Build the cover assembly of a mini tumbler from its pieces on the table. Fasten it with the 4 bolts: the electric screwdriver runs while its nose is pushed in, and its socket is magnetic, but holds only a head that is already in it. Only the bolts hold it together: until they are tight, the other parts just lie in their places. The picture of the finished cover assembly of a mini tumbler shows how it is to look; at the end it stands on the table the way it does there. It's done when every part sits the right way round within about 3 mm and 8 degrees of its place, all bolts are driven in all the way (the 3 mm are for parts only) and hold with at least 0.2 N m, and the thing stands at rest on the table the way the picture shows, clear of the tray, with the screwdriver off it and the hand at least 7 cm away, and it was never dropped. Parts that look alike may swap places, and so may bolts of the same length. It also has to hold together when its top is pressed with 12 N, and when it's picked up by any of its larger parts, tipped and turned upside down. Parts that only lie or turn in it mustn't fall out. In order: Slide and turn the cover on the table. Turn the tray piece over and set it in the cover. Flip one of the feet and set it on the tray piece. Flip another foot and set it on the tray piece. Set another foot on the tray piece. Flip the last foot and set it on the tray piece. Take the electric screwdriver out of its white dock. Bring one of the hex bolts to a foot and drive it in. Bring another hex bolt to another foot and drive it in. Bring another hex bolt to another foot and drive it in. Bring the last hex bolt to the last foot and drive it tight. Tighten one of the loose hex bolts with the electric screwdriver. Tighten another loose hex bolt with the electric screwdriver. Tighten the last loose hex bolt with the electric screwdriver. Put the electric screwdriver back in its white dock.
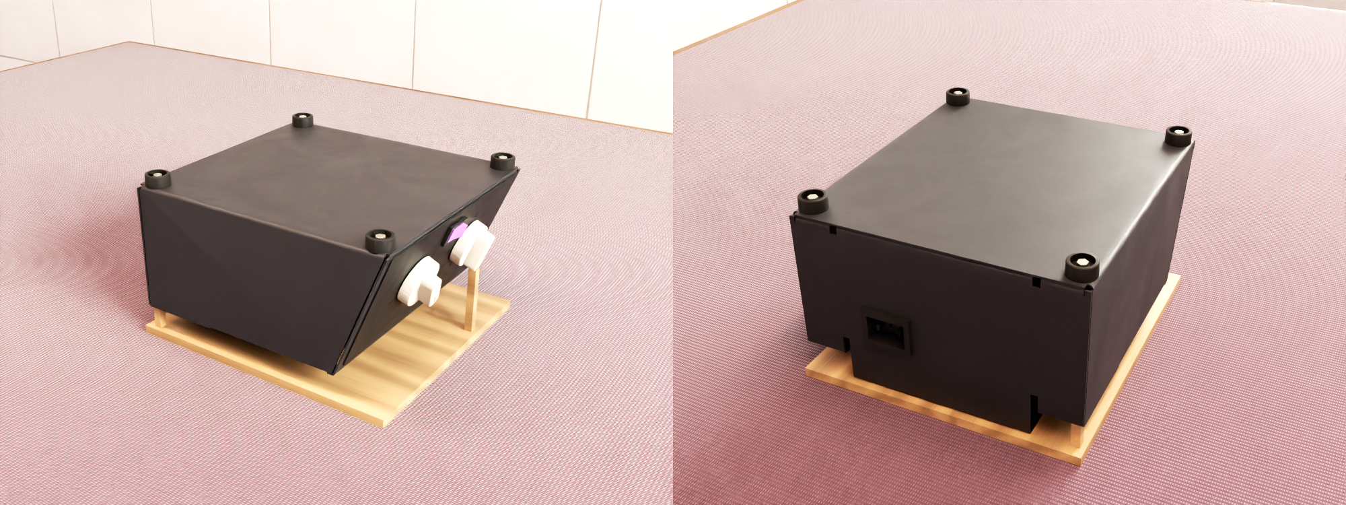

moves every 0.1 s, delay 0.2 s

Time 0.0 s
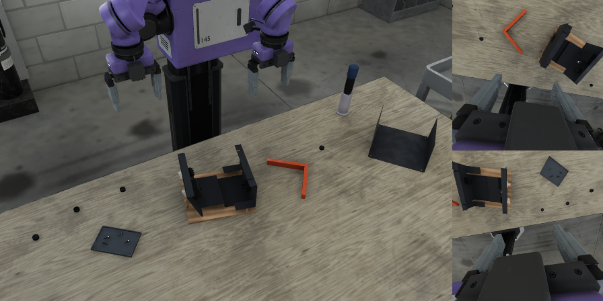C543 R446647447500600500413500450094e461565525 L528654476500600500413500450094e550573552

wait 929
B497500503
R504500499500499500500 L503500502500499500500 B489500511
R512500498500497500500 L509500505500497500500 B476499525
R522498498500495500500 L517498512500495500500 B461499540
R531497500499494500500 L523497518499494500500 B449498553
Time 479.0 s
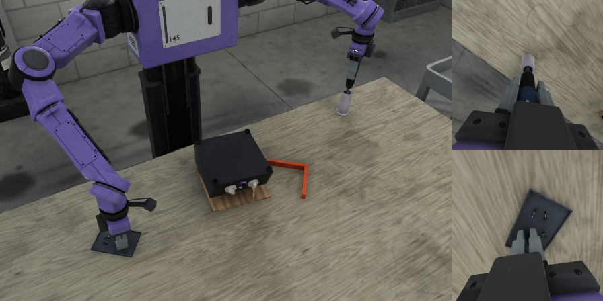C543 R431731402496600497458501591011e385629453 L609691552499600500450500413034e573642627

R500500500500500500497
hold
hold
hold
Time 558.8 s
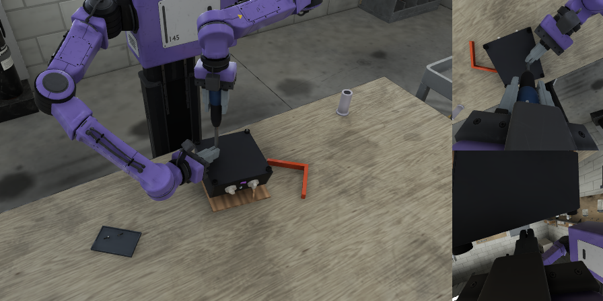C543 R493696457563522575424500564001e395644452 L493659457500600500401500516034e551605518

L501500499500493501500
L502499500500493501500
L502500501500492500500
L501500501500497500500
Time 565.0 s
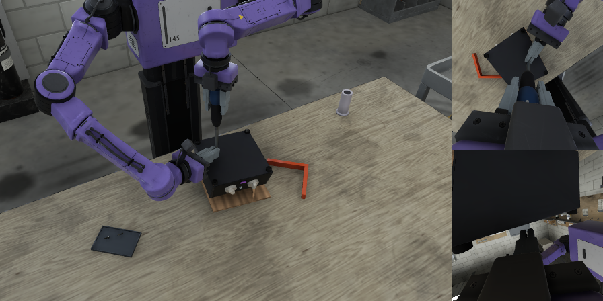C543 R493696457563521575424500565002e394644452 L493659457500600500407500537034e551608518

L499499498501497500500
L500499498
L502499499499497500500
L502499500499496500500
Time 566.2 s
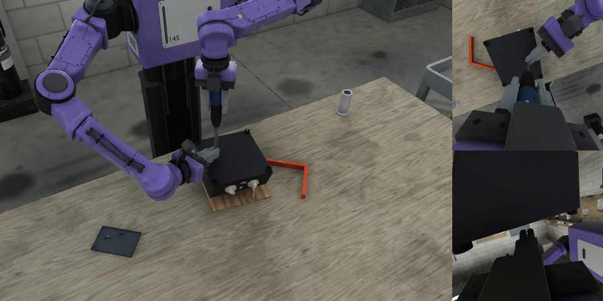C543 R493696457563521575424500565002e394644452 L493659457500600500400500507034e551605518

L500499500500482500500
L501499500500482500500
L502499501500482500500
L501499502500482500500
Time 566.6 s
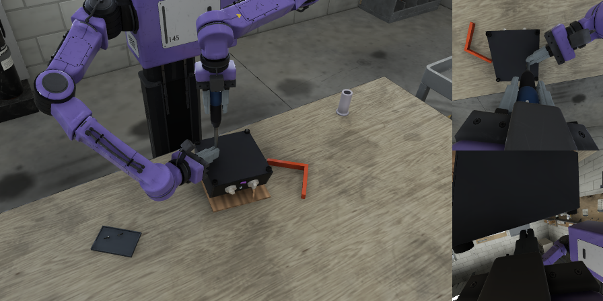C543 R493696457563521575424500565001e394644452 L493659457500600501401500485034e550602519

L500499502499482500500e500494502
L500499502500482500500
L499500501500482499500
L500500500501482500500
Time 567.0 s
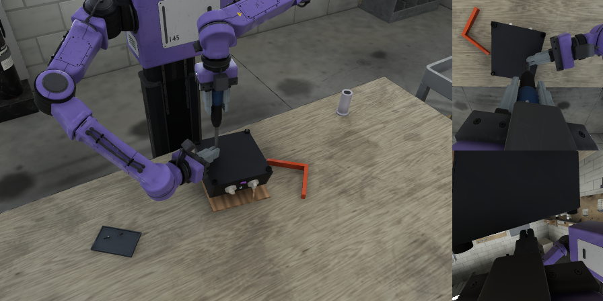C543 R493696457563521575424500565001e394644452 L493659457500600500407500464034e549600520

L500500499501482500500
L500499499500482500500e497496501
L500499500500482500500
L500499501500482500500
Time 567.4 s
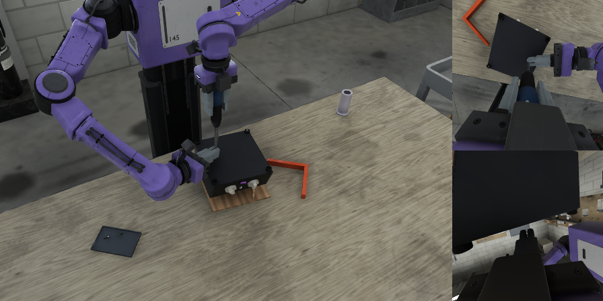C543 R493696457563521575424500565002e394644452 L493660457500600501417500444034e548597520

L501499501500482500500
L501499501500485500500
L500499501500494499500
L500499501500504499500
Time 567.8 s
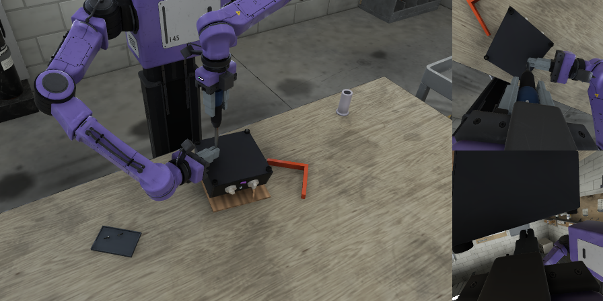C543 R493696457563521575424500565001e394644452 L493660457499600501431500428034e547596521

hold
L500498501
hold
hold
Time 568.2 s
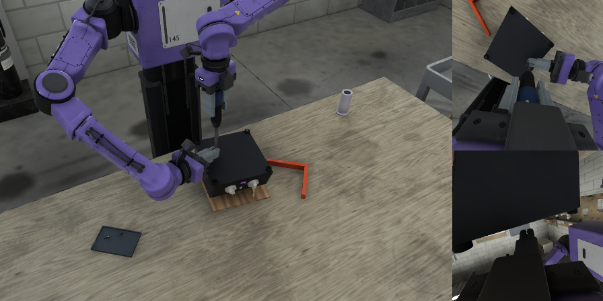C543 R493696457563521575424500565001e394644452 L493660457500600500430500428034e547595521

hold
hold
hold
hold
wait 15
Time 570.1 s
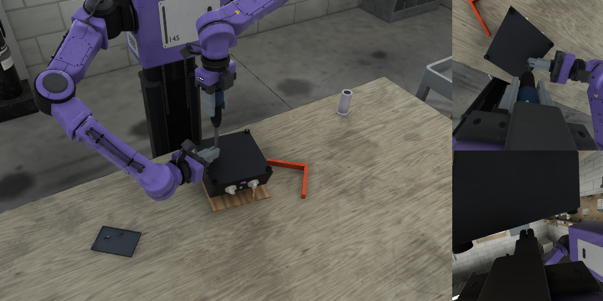C543 R493696457563521575424500565001e394644452 L493660457500600500430500429034e547595521

hold
R500500500500500500519
hold
hold
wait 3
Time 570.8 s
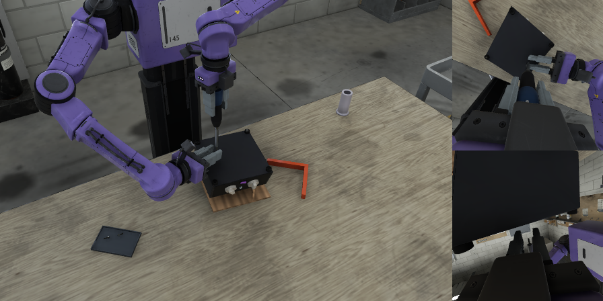C543 R493696457563521575424500565020e394644452 L493660457500600501430501429034e547595521

hold
hold
hold
hold
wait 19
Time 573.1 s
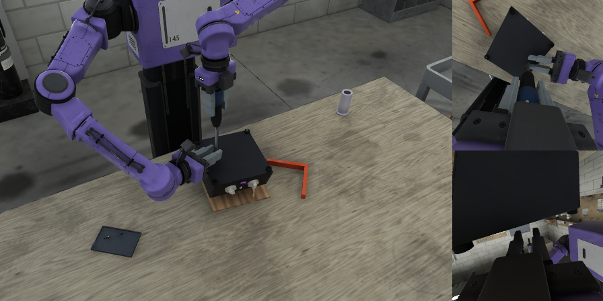C543 R493696457563521575424500565020e394644452 L493660457500600501430501429034e547595521

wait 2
R498500499
R495500496 L500498500
R490500489 L499497500
R484499481 L499496499500501500500
R478498474 L499496496500503500500
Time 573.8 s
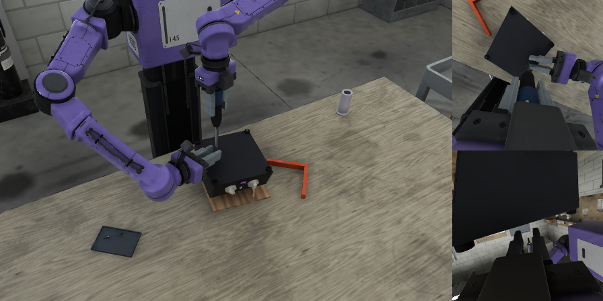C543 R492696456563521575424500565020e394644452 L493659457500600501430501429034e547595521

R473497468 L500498489500506500500e497509494
R473498468 L500501476500512501500
R477498473 L501506462500519501500
R485499483500500500500 L501510453500524500500
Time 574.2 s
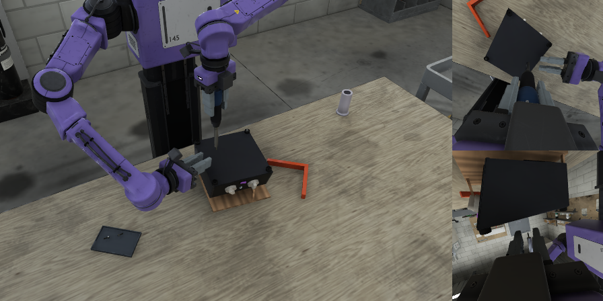C543 R485695447563521574424500565020e393643452 L493659455500600501427501432034e546595520

L500512452499525500500
R497500498 L499510460499522500500
L499507471499517500500
L500504483499511499500
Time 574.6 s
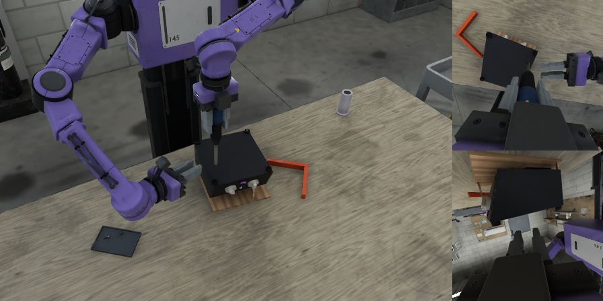C543 R480695440563521574424500565020e393643452 L493662439499600502411500454034e536605513

R501499501 L500502492
hold
hold
hold
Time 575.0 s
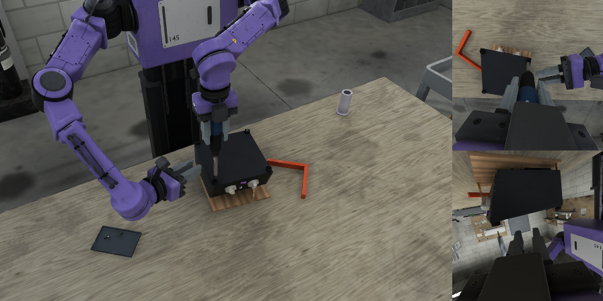C543 R480695441563521574424500565020e393643452 L493664433500600501406500466034e527610510

hold
hold
hold
hold
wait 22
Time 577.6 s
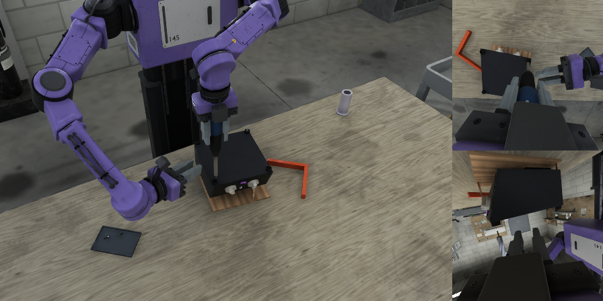C543 R480695441563521574424500565020e393643452 L493664433500600501406500466034e527610510

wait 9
L500500500
L499502500
L498505501
L498506501e504506499
Re499503501 L498507502
L499506501500500501500
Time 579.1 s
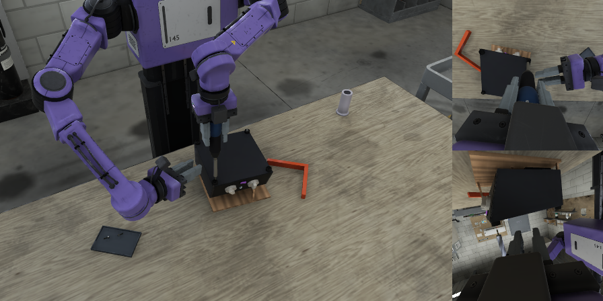C543 R480695441563521574424500565020e393643452 L493665433500600501406501466034e527611510

L500506501
L500503500
L500502500
L500502501
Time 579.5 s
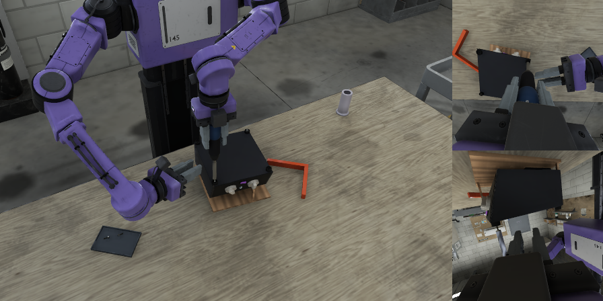C543 R480695441563521574424500565020e393643452 L492668433500600501406500466034e528613509

hold
hold
hold
hold
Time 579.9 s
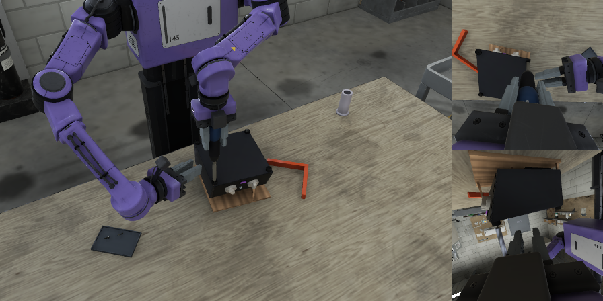C543 R480695440563521574424500565020e393643452 L492669433500600501406500466034e529614509

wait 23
R497501499498501502503 L501499500
R492504496495502504500
R482509490490505510493 L501499499
R471514484484508516500 L500500499
R458520476478512523497
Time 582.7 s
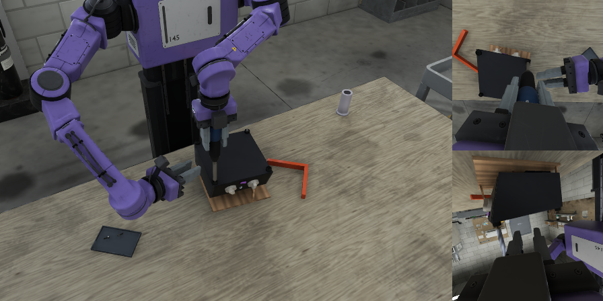C543 R478695440564525573425500566021e392643452 L493669433500600501406500466034e529614509

R448524470474514529500e456472516 L500500501
R441526466472516533500 L500500502e503497501
R437526463472516536500e465477519 L500500502
R435525462474516538500 L499500502
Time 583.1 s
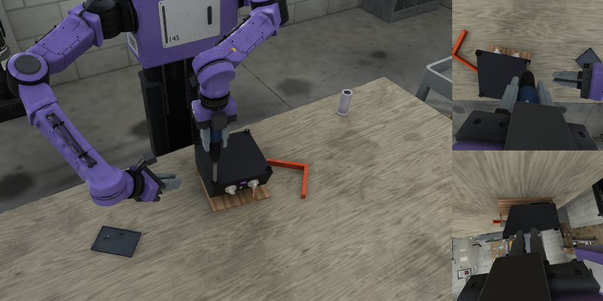C543 R464703431561559553435499576013e380634455 L493669433500600501406500466034e528614509

R433526462476517540500 L499500500
R432525464478517541503e491489506
R432522467480516541500 L500499499
R438520470483514539495 L501500500
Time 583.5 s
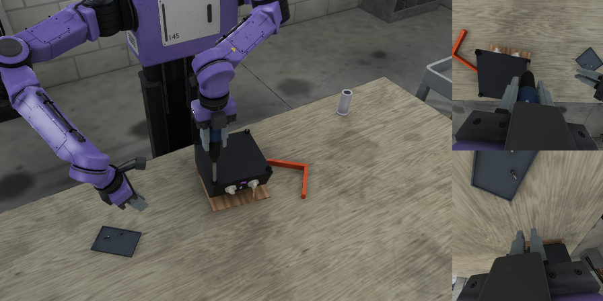C543 R442712418533592519452499588013e370627461 L492669433500600501406500466034e529613509

R448519475487512533500 L501501501
R462519481490510525500 L501503501
R475519488494506517500 L501505501
R486517494497503510500 L500506501
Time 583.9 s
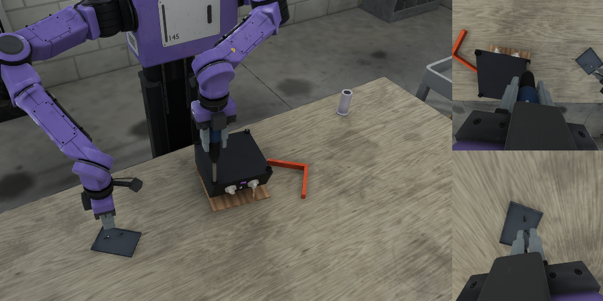C543 R421719408493600498468500595011e371624460 L492670433500600501406500466034e528614509

R494513497
R498509499
hold
L500504500
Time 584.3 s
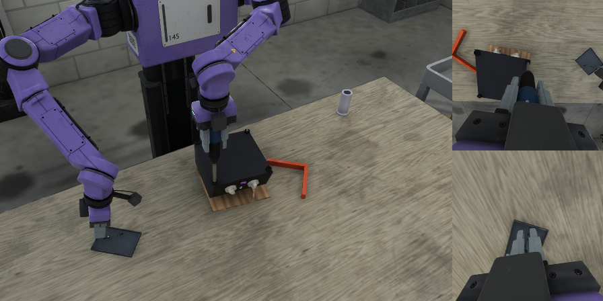C543 R416724405482598494472500596011e376625457 L492670433499600500406500466034e529614509

hold
hold
L500503499
L501503499
